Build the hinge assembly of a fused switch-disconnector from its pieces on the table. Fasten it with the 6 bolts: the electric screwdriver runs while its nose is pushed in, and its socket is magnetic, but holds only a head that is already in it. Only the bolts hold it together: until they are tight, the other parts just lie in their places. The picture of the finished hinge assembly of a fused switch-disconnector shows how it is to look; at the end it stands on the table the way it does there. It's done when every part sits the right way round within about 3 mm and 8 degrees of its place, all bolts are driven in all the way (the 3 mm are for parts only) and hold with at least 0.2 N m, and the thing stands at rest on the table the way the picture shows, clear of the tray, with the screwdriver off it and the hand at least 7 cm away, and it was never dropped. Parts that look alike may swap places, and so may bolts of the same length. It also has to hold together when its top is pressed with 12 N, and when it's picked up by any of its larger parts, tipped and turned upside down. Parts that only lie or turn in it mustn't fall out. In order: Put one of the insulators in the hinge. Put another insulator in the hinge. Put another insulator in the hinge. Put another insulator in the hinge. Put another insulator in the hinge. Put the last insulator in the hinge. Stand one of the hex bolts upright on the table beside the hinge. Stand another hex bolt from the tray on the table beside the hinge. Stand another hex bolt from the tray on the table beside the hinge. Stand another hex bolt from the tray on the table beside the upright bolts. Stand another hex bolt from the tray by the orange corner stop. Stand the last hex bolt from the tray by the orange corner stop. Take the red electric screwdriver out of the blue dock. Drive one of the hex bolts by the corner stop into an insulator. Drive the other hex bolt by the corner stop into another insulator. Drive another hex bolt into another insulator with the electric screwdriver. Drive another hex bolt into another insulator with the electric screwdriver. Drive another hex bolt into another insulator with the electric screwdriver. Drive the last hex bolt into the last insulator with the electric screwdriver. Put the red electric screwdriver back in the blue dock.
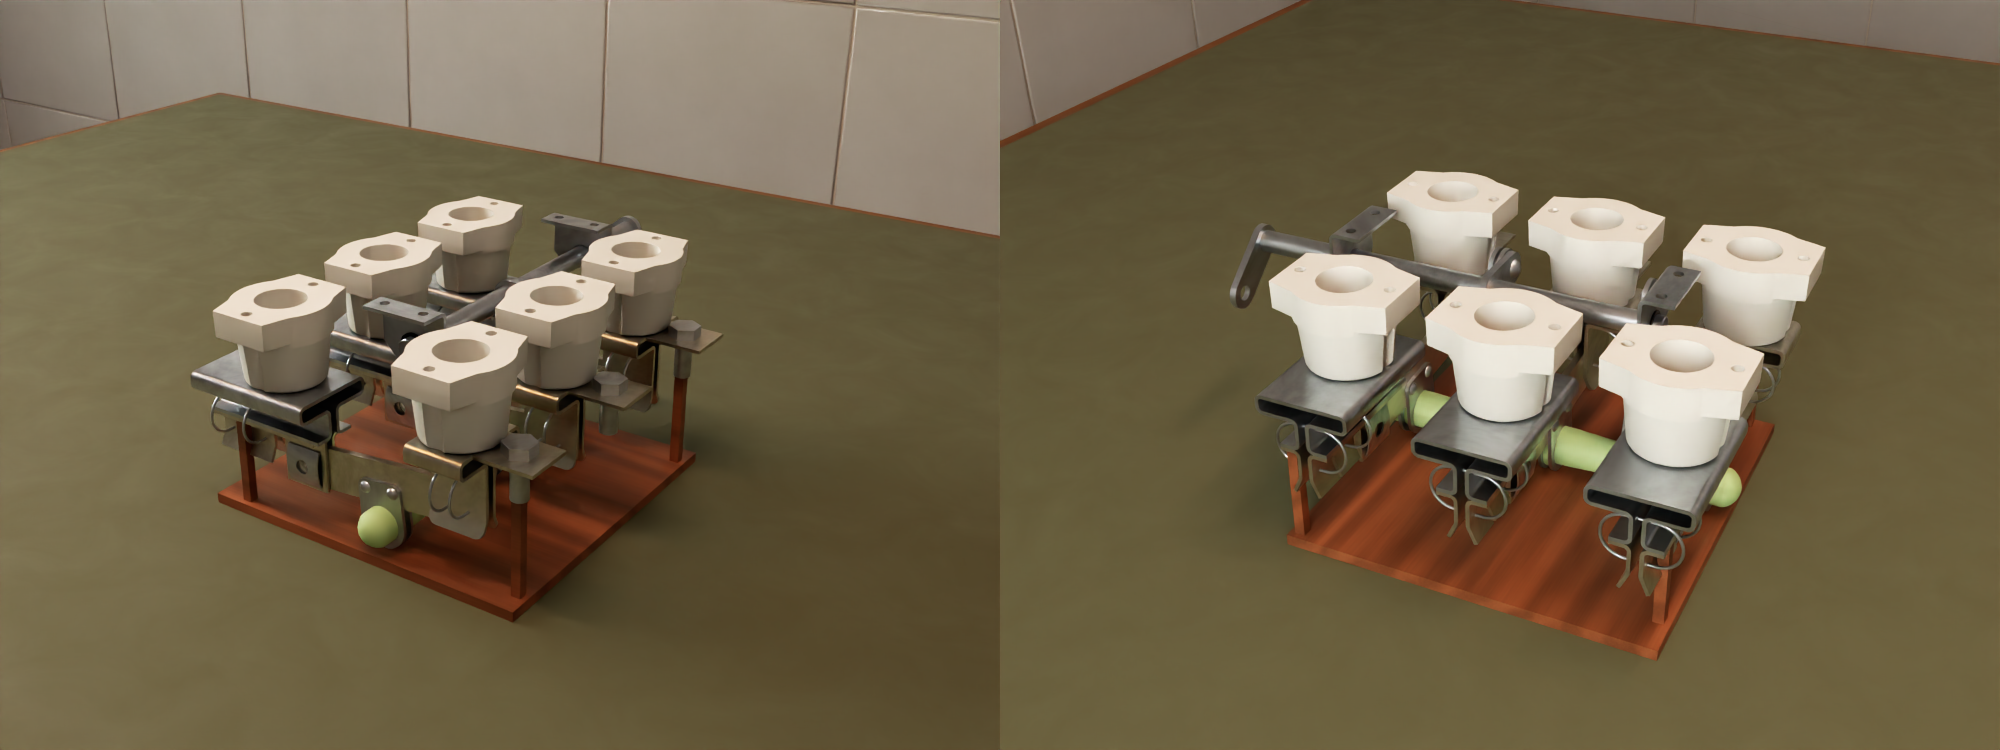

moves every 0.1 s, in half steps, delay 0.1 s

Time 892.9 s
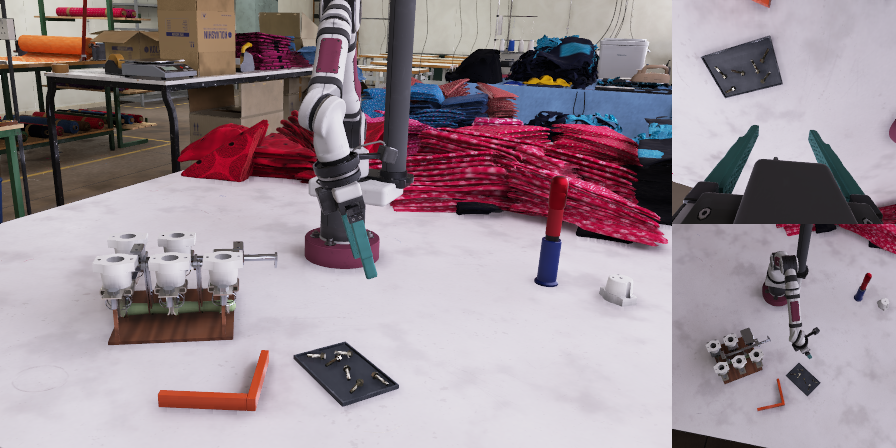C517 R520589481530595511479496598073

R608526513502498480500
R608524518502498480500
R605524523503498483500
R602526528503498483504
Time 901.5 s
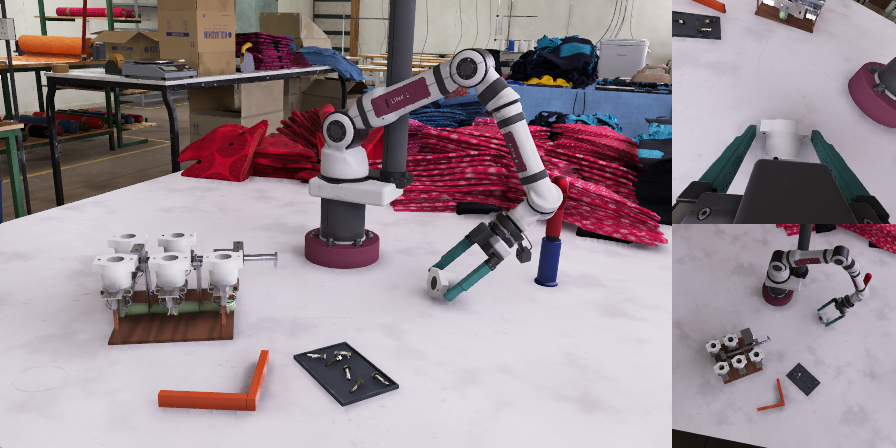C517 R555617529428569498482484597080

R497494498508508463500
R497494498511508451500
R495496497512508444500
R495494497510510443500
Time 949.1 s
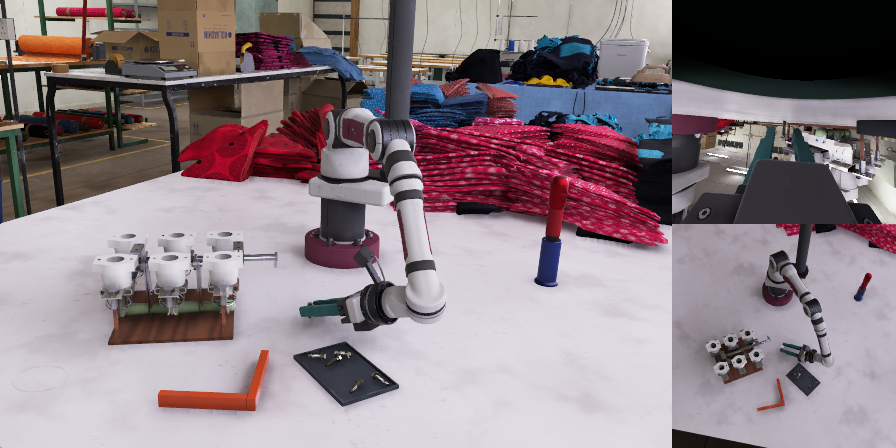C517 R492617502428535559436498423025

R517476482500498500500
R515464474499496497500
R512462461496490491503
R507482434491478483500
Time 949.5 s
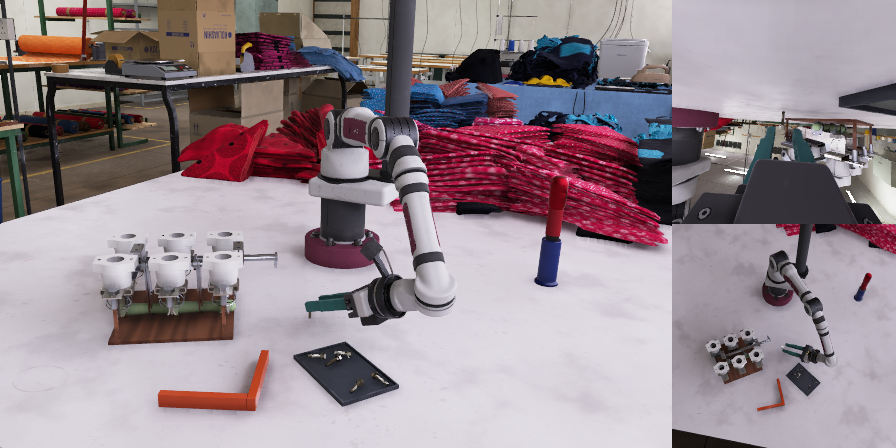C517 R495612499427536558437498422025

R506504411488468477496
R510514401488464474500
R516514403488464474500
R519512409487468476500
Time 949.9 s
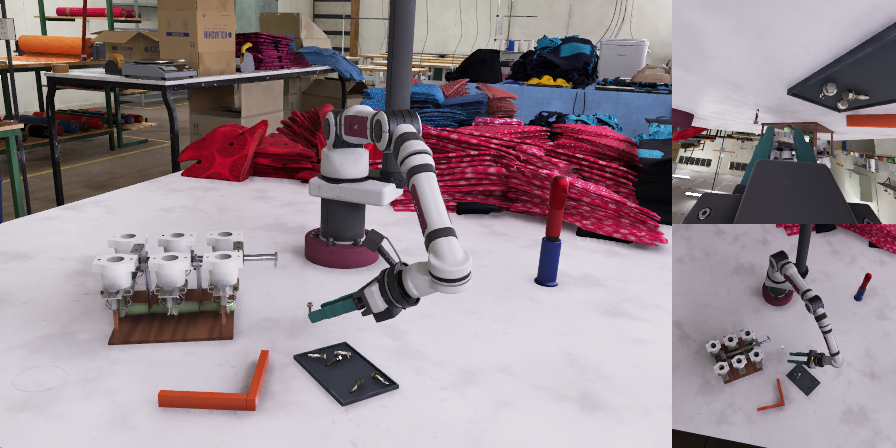C517 R497611481424552540453501412022

R518512422487472478500
R513516447490480485500
R508520470495488492500
R503514488
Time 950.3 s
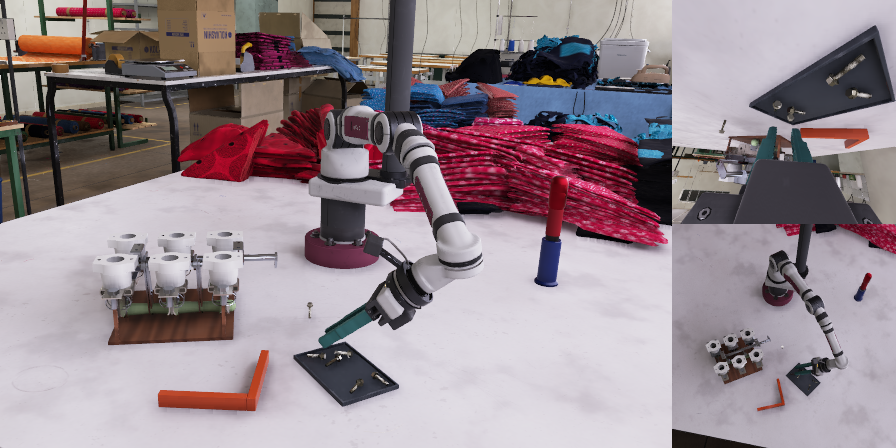C517 R500613465427565521471499404021

R500504496498498499500
hold
hold
hold
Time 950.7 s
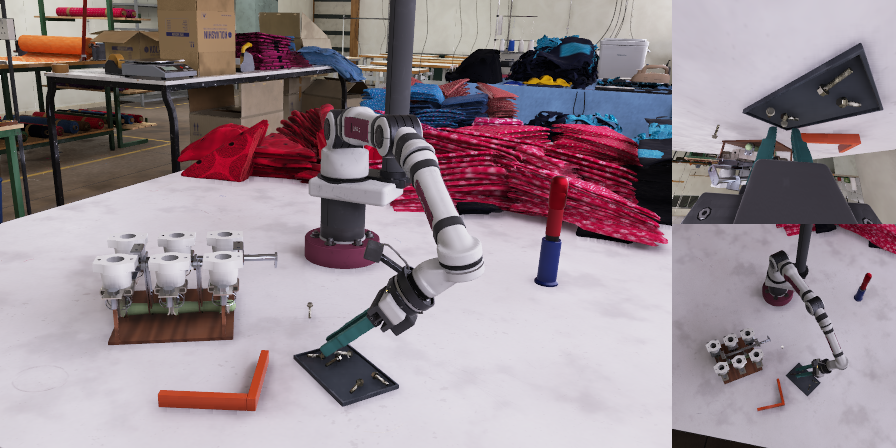C517 R500615464428566519473499404021

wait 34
R495504501
R487512502
R487514502500502500500
R492512502
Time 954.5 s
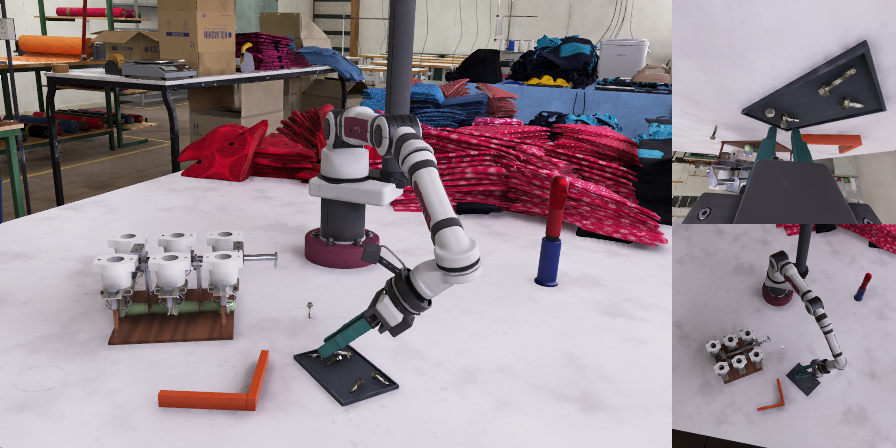C517 R499616464428566519473499404021

R493510503
R495510501
R497508501
hold
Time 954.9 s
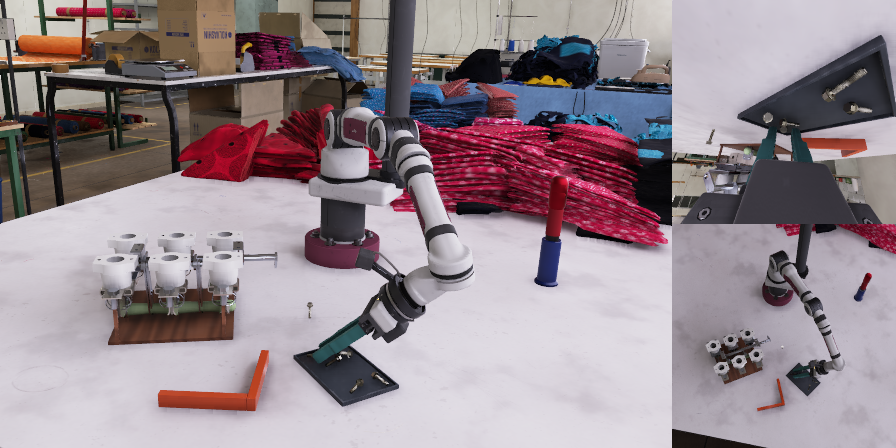C517 R497619464428566520473498404021

hold
R500500500500500500479
hold
hold
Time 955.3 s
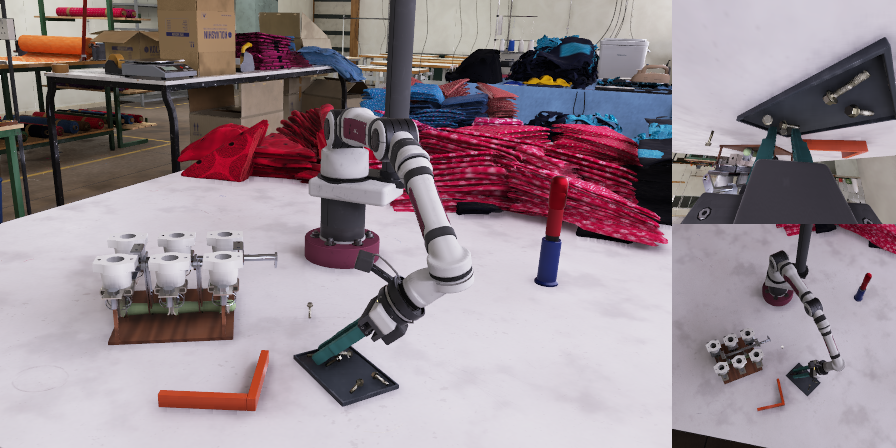C517 R497619465428566520473499404017

hold
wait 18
R500488500
R500466500498500499500
R498456503490510497500
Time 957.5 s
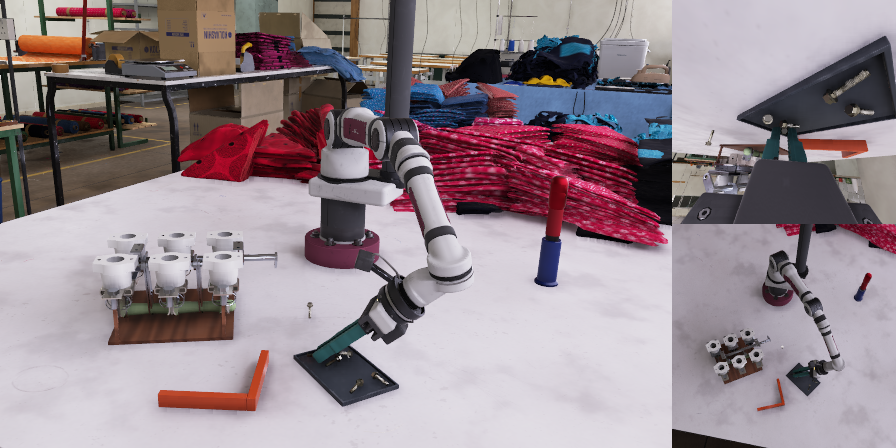C517 R497618464428566519473498404011

R493460508478524494500
R488470512468534491500
R486482515464540490500
R485492517462542489500
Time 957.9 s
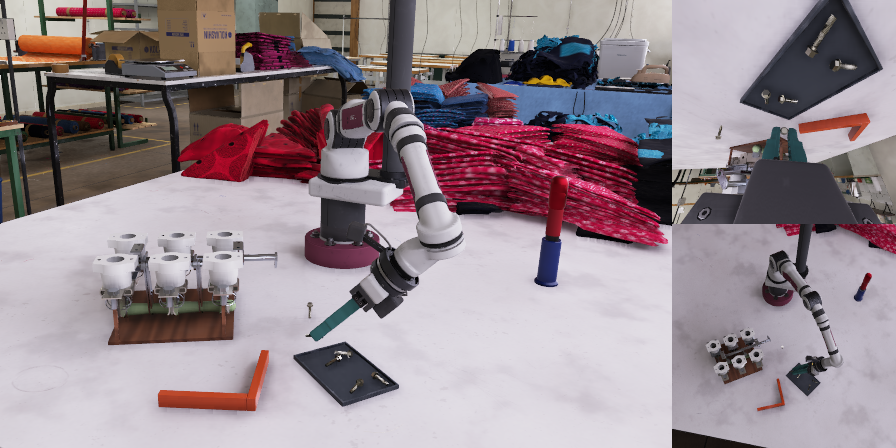C517 R496610466434573519459486410011

R486496515459542490500
R486496515459542490500
R486498515461542488500
R486500515459542487500
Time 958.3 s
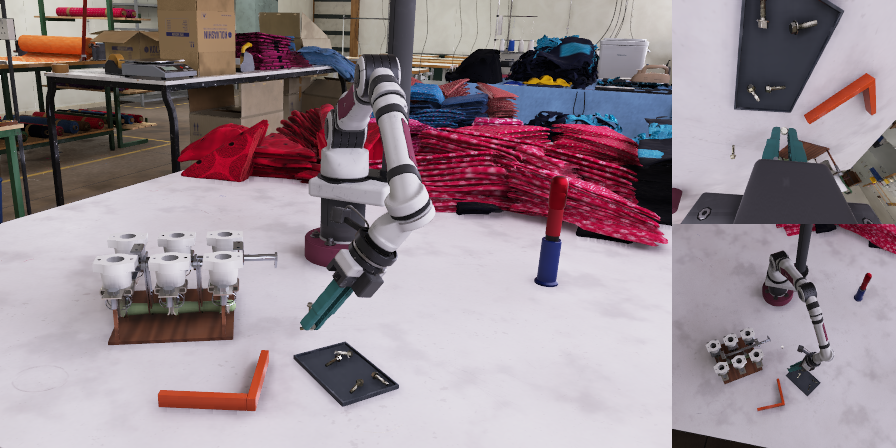C517 R493609470445582514432466435011

R487500513461542488500
R486500512461542488500
R484502511459544490500
R486502512459544490500
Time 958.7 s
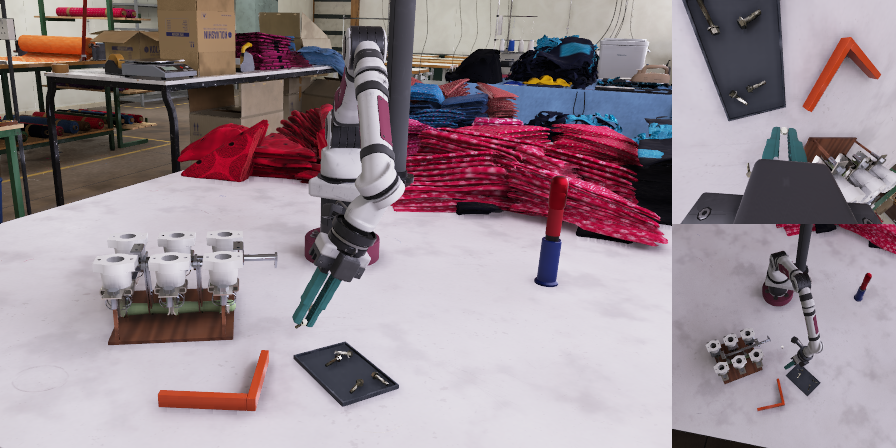C517 R490610473456590503414459472011

R487502511461542488500
R487502511461540488500
R484502511461540491500
R487502511464538490500
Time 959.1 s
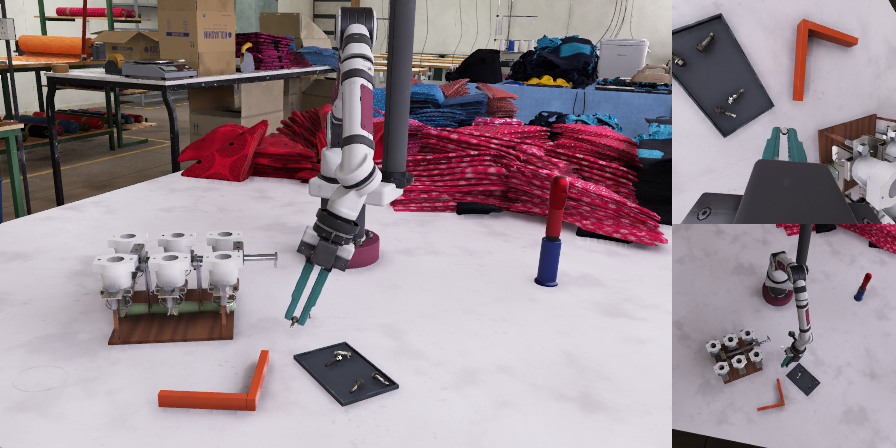C517 R487610475462592488408464512011

R489502510468534491500
R490504508472530493500
R490506506474528494500
R490506506476526493500
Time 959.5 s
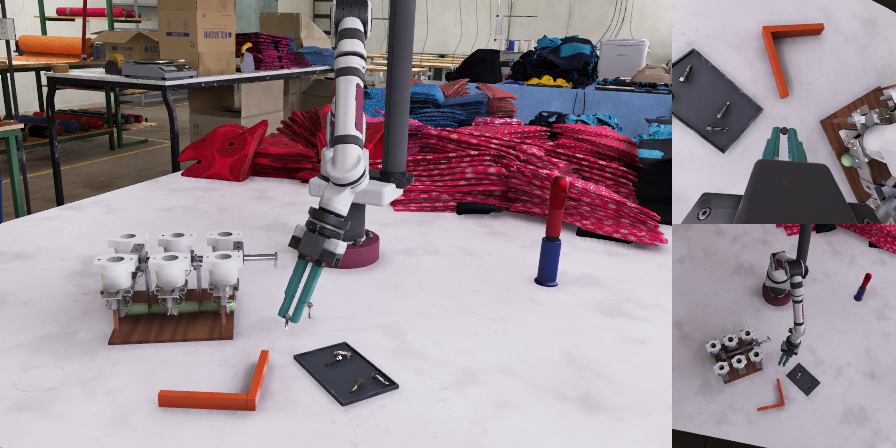C517 R485611477464590475413477543011

R491506507478524494500
R490506508477524496500
R490508508475526495500
R492516505480520495500
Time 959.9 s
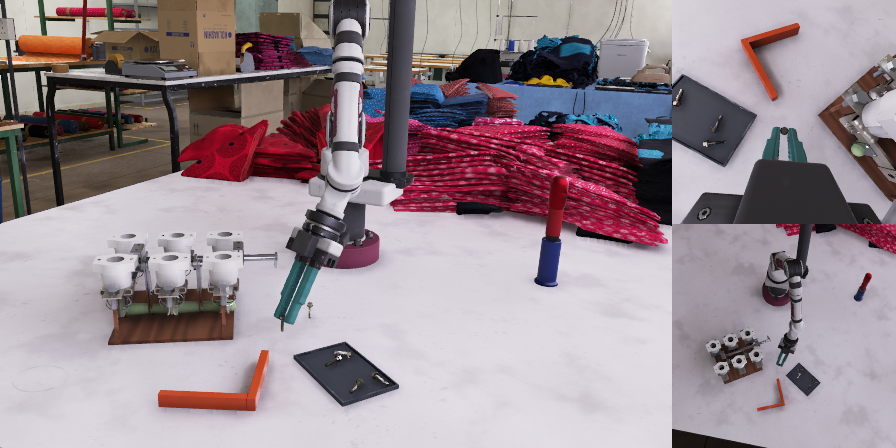C517 R483613479462586466422489561011

R496526502489512496500
R500526500495506497500
R500518500
R498510499
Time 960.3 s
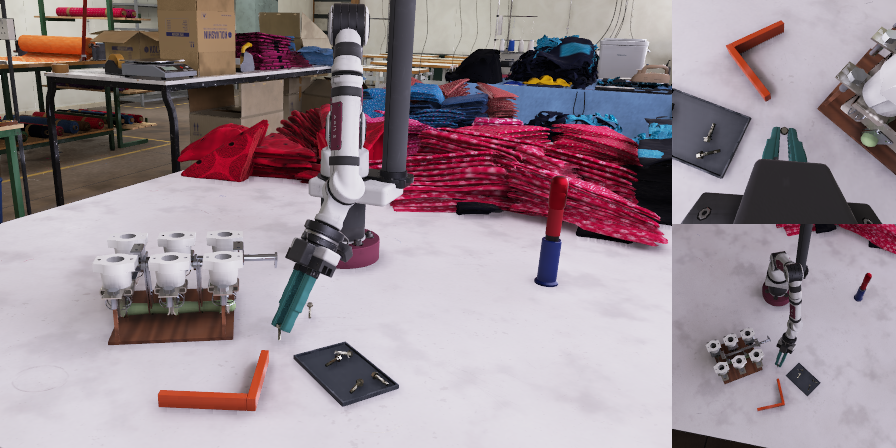C517 R482617479461584462428498570011

hold
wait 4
R498504499
R498504499500500500514
hold
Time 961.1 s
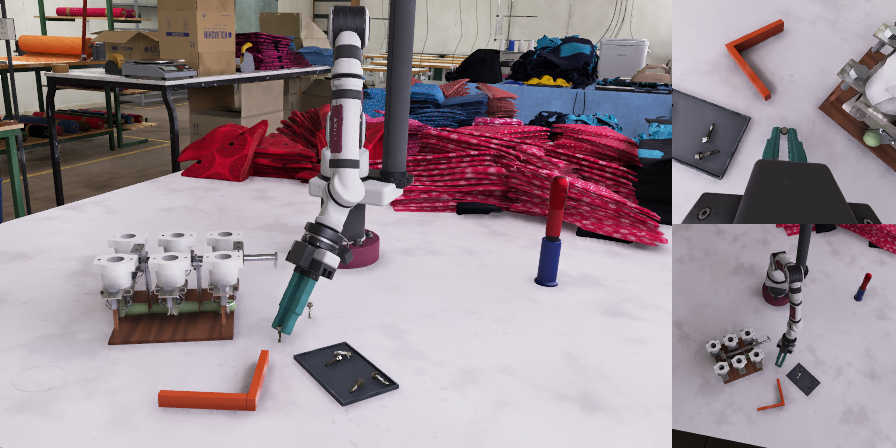C517 R482618479461584462428499570011

hold
hold
hold
hold
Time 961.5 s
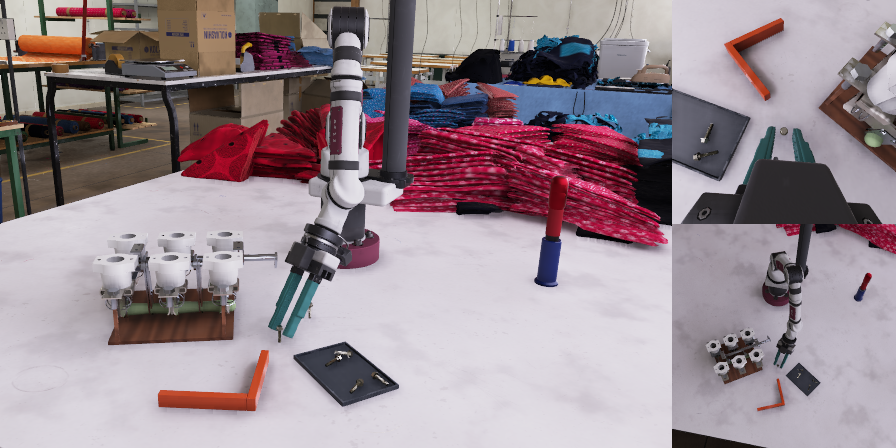C517 R482619479461584462428499570025

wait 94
R502496501
R504486505
R508472510
R511458509
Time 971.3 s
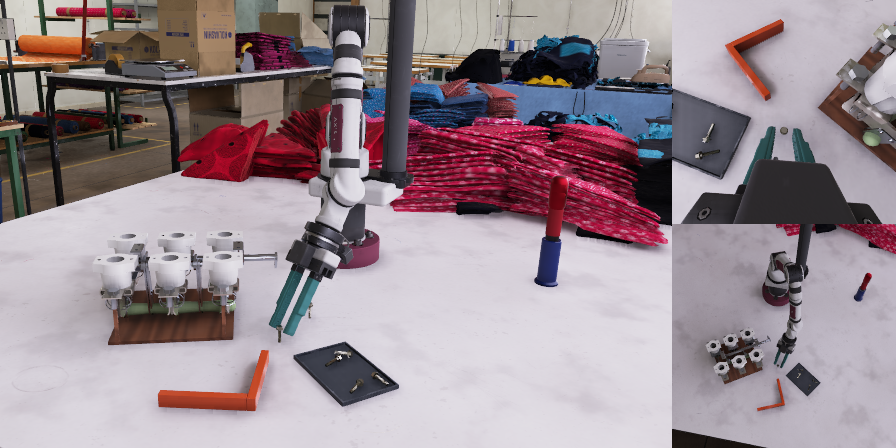C517 R483616480461584462428499570025

R516456500499500502503
R535478477493502508500
R556504457487504513496
R566516448484506516500
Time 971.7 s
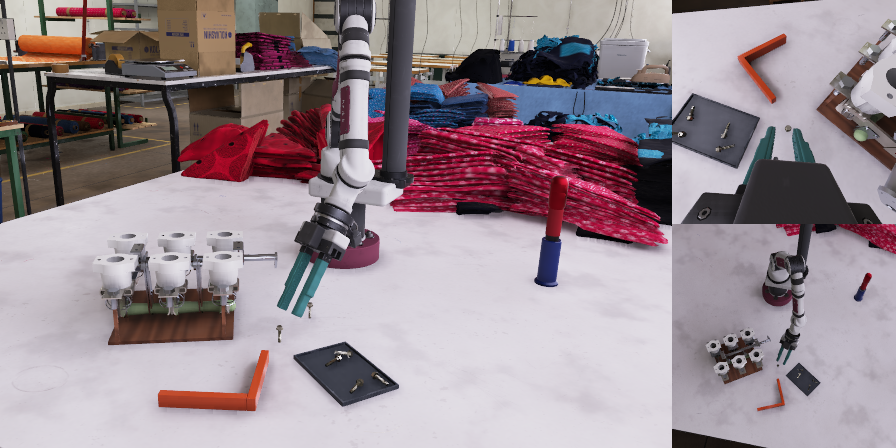C517 R487610478459582460429499570027

R568518448482504515500
R565518453484504511500
R558518460487502511500
R541520473490500508500
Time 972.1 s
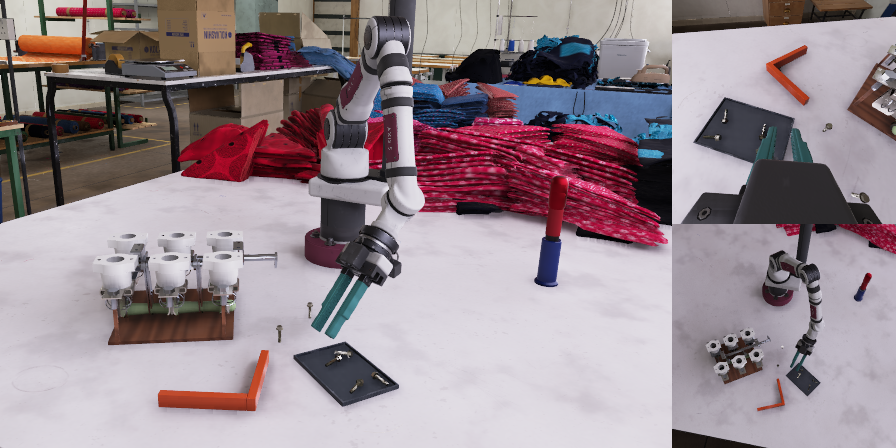C517 R501613468448572453432499573021

R523520488495500504500
R510512494
hold
hold
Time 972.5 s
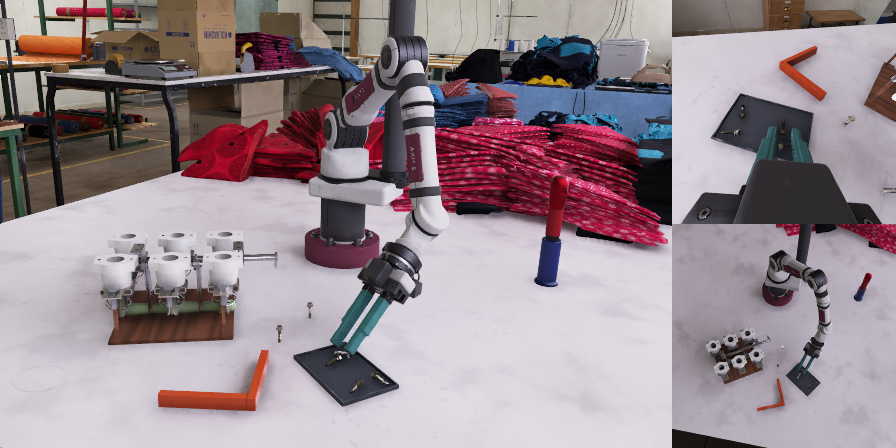C517 R507617464445567451433499574021

R500500500
hold
hold
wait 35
R498504496
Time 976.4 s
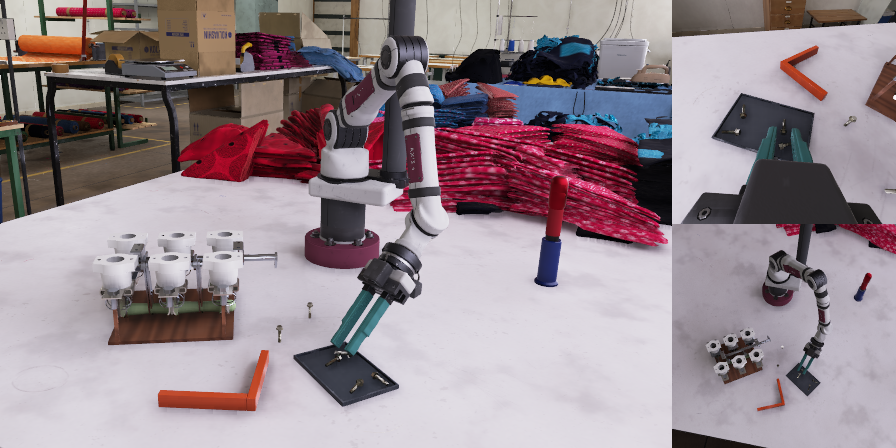C517 R507617464445568451432499574021

R493508489
R490508485
R492508490
R496510495
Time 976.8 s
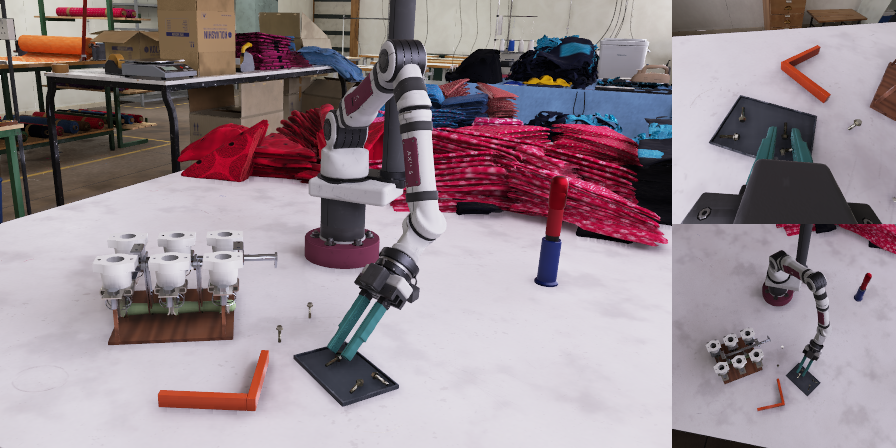C517 R506619462445568451433499574021

R498510496
R498506499
hold
hold
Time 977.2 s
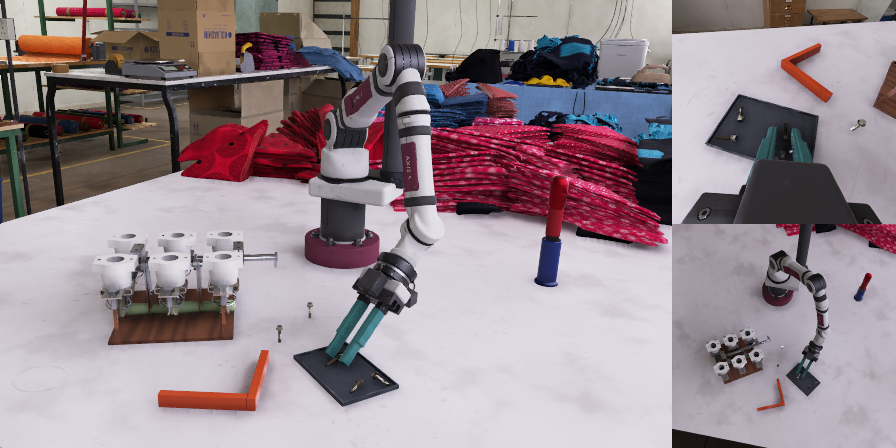C517 R505620461445568451432499574021

R500500500500500500479
hold
hold
hold
hold
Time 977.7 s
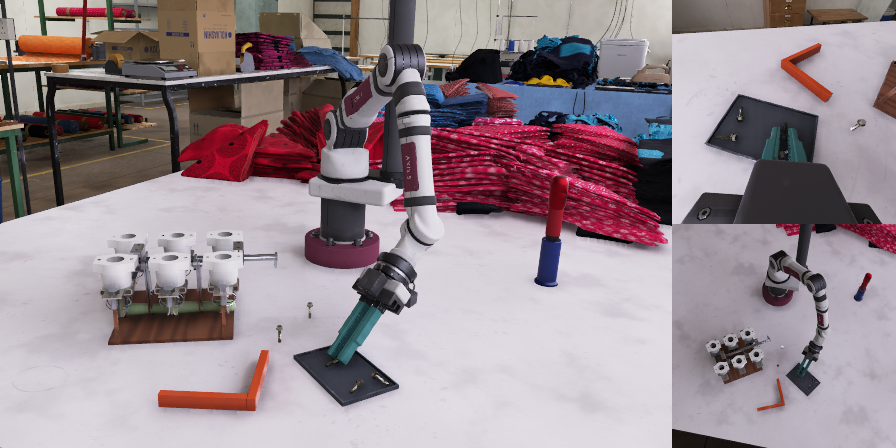C517 R505620461445568451432499574011

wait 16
R500484500
R501462503501500498500
R495450509513494494500
R483450518527488490500
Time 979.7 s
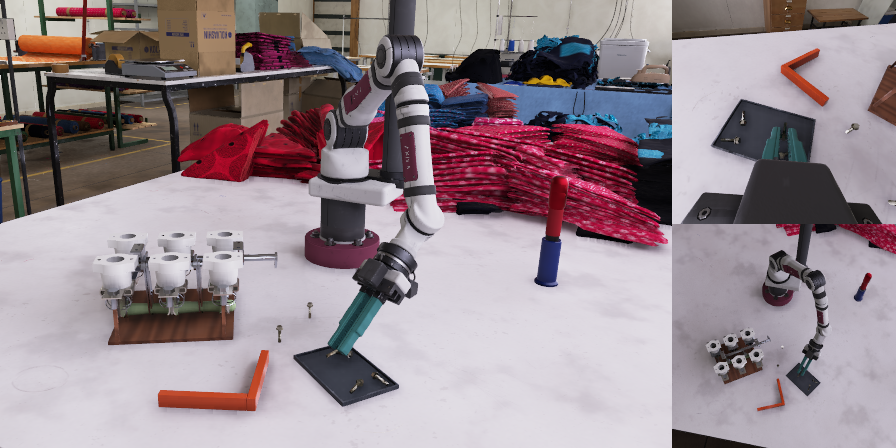C517 R505615462447569451432499573011

R477462523536484486500
R478476524536482486500
R482488522533484487500
R484494519530486488500
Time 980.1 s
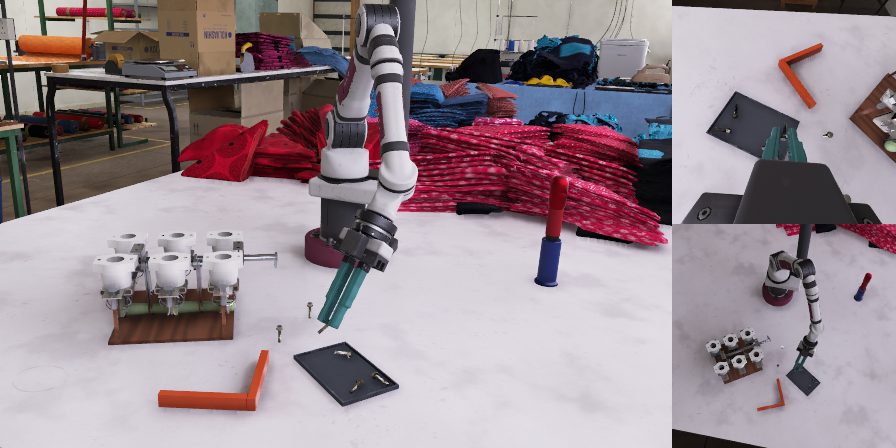C517 R501608467459584464423490563011

R485496517528486489500
R483498518526486488500
R482500519529486487500
R483500520530486488500
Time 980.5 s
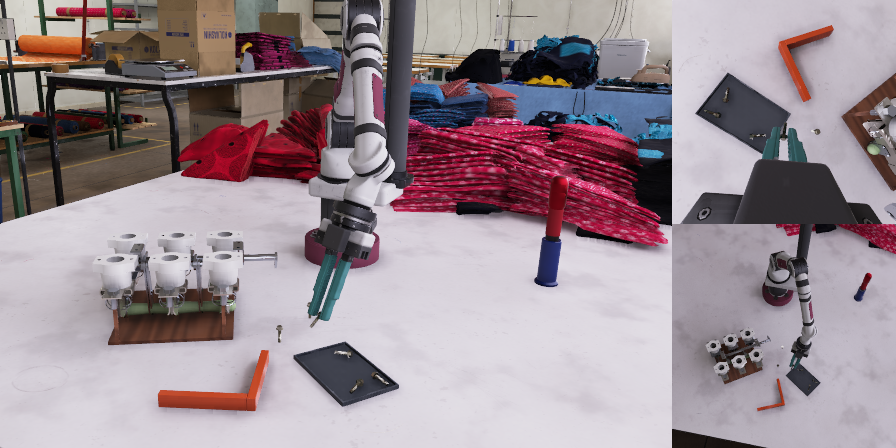C517 R497607471471593478416485552011

R483500525533484487500
R482502531540480484500
R480504534543476482500
R476504537546476481500
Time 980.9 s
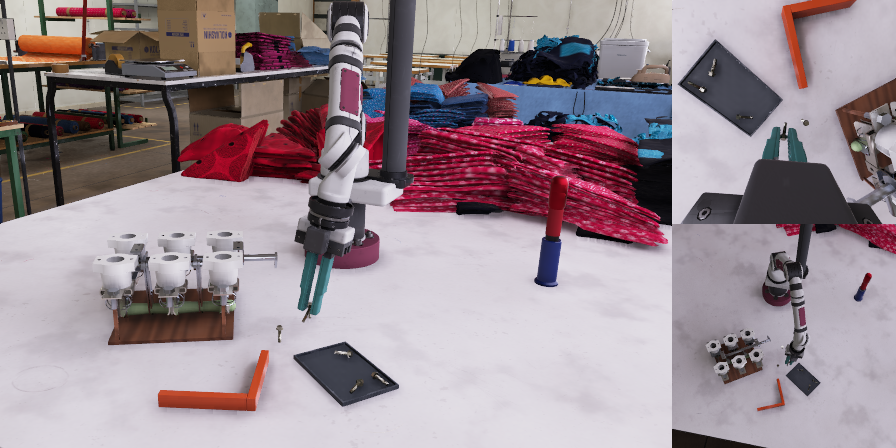C517 R493607477483598501408483536011

R475508539549476480500
R477512540549474480500
R475520539549474480500
R476526537547476479500
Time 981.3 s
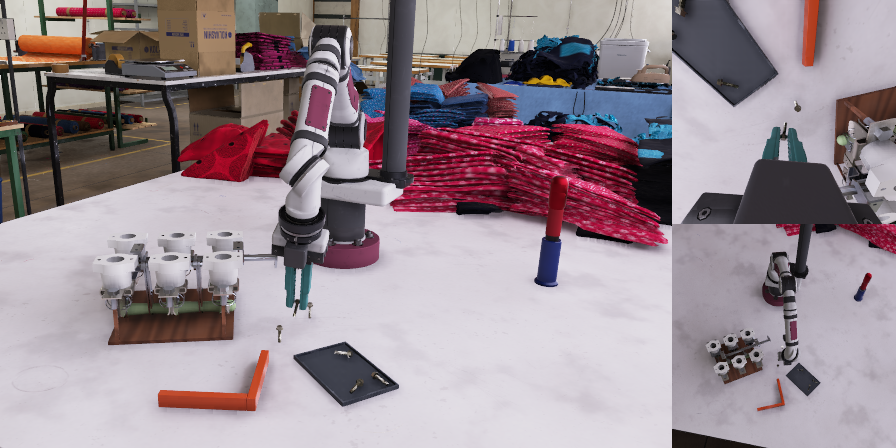C517 R488608485495594534401490513011

R481530528537480485500
R489530519524486491500
R494522510514494497500
hold
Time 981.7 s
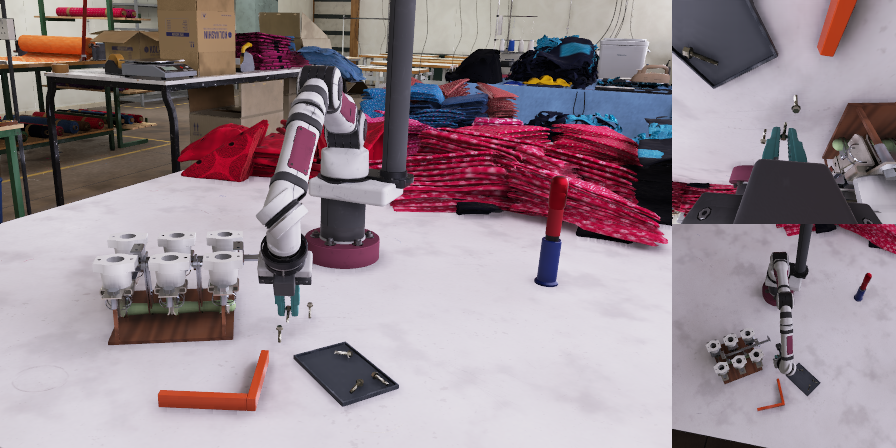C517 R484614491498583555400499499011

hold
R500500500
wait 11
R500502500500498500500
R501510503
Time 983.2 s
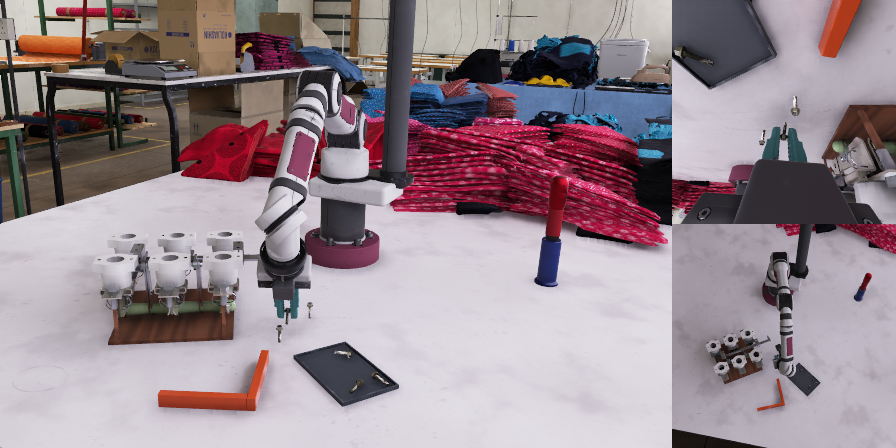C517 R484615491498583556400498499011

R501514503
R500512500498500499500
R500508500
hold
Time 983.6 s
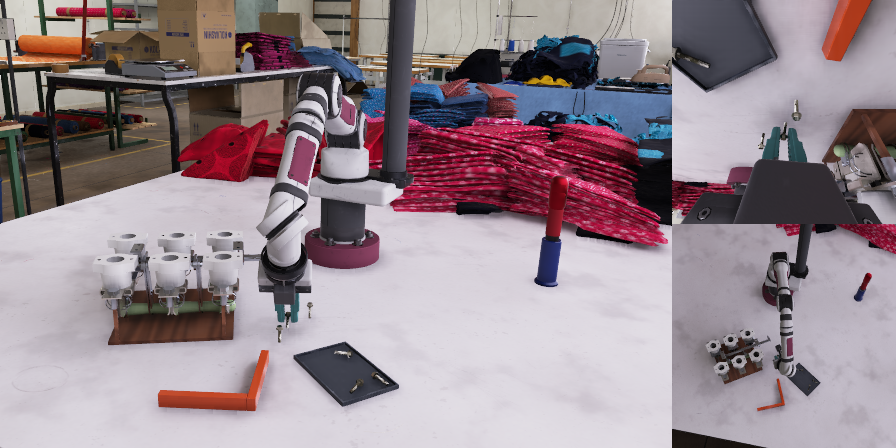C517 R484617491498583556400499498011

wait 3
R500504500500500500515
R500504500500500500513
hold
R500502500
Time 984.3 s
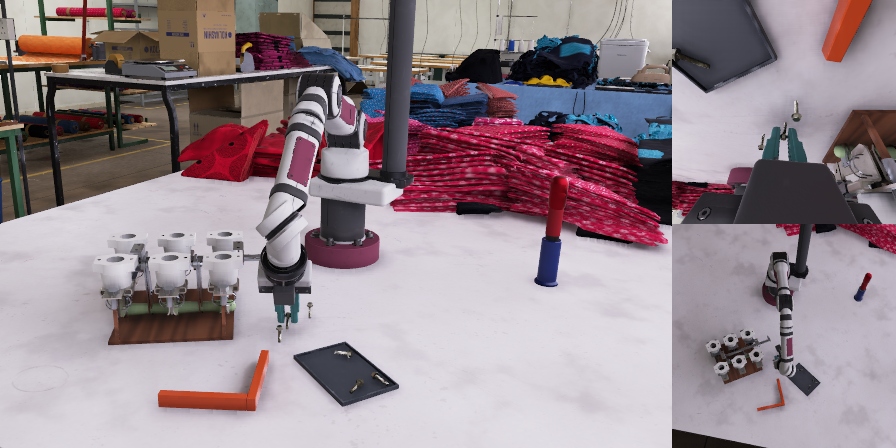C517 R484617491498583556400499498015

hold
hold
hold
hold
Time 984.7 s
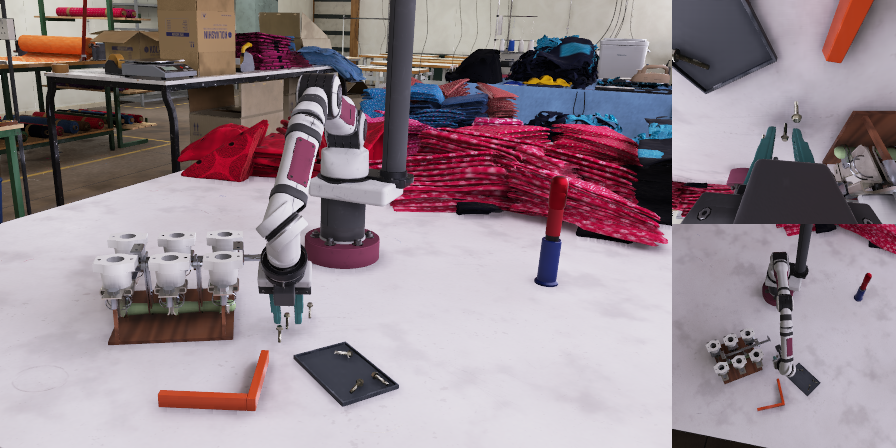C517 R484617491498583556400499498024

hold
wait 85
R499492497
R501478491
R503462483497500501500
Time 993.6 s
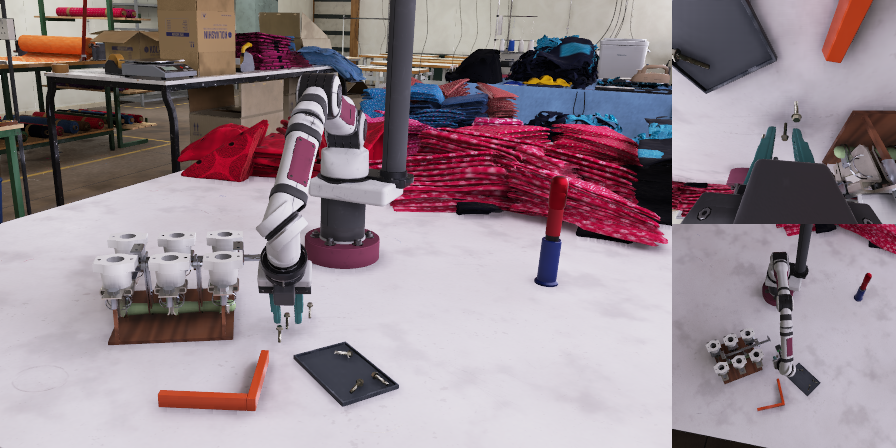C517 R484617491498583556400499498024

R504452481495502501500
R511456474484506504500
R521474457466514510500
R530490446452520514503
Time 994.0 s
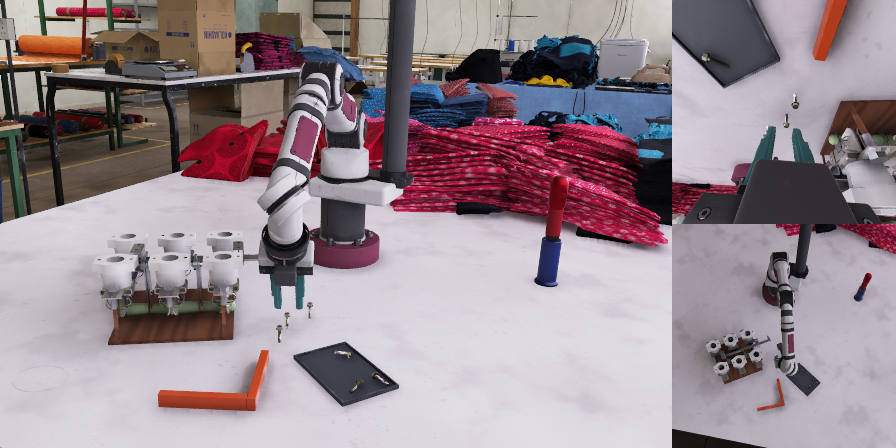C517 R485608487498586550400497500024

R537498441448520513500
R538502439448520513500
R540506437447522515497
R540508440447522515500
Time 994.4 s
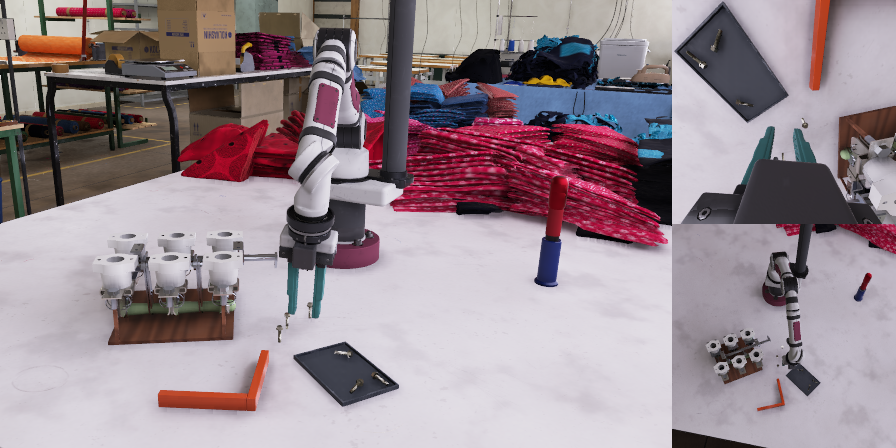C517 R493607474492598517402490517027

R538508444450520514500
R537506450453516512500
R533506457460514509500
R530508465465512507500
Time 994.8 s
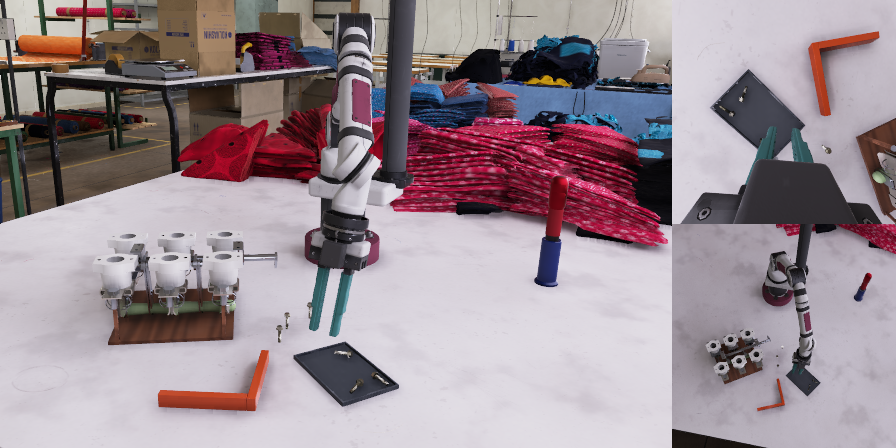C517 R501609462482597483407489536022

R527510470470510508500
R525510473474510508500
R523510474475510506500
R523508474475510506500
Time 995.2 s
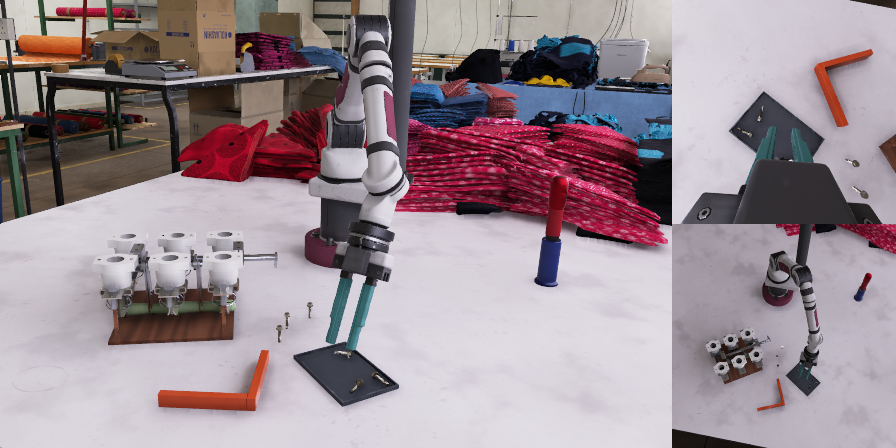C517 R507611455474589464411492546022

R524510472473510507500
R524512472473508507500
R522518478479506504500
R515518486485506502500
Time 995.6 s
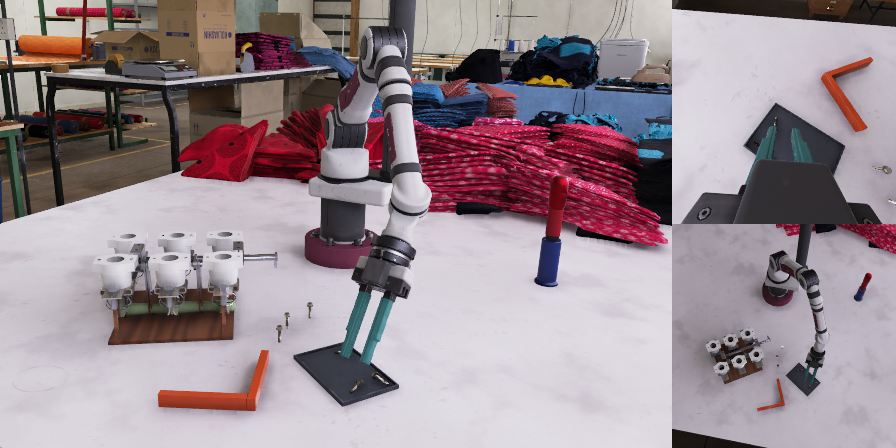C517 R512614449466580450415497553022

R507510492
hold
hold
hold
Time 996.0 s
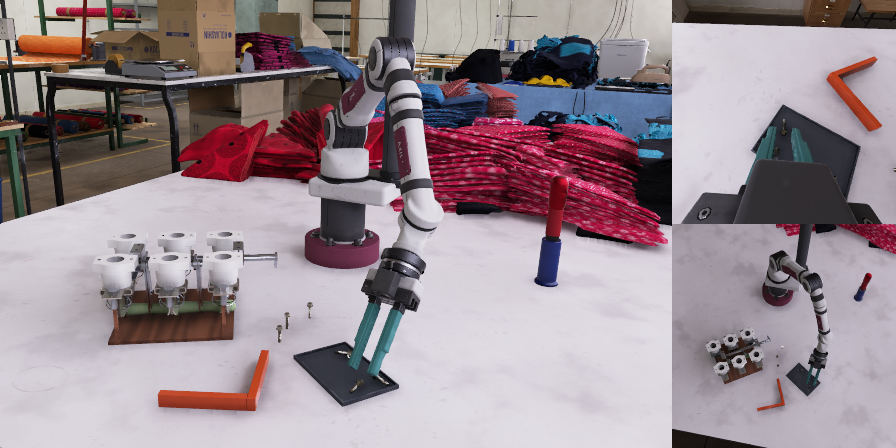C517 R514616447464576446416500555022

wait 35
R498502499
R493508491
R491514488
R492514490500502500500
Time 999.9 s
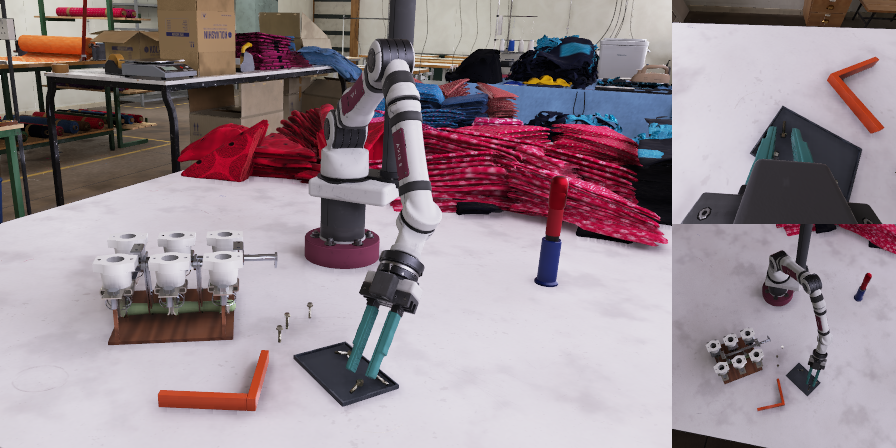C517 R513618446464576446416500555022

R495512492
R499512495
R501508498
hold
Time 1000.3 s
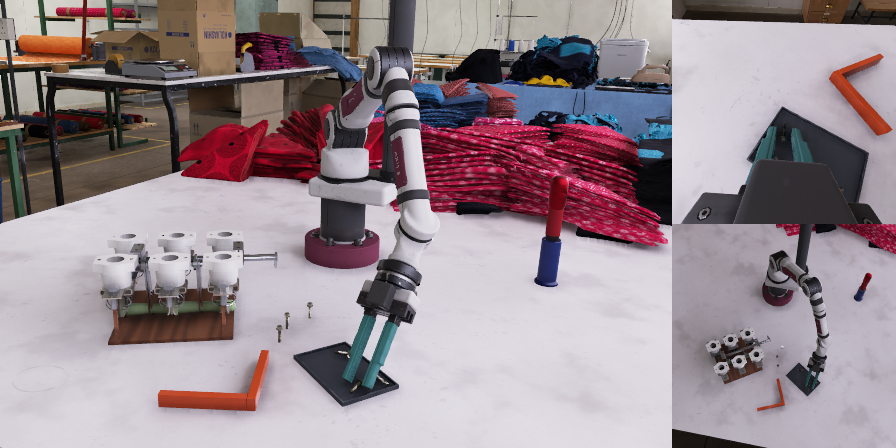C517 R513620444464576446417500556022

R500502500
hold
R500500500500500500479
hold
hold
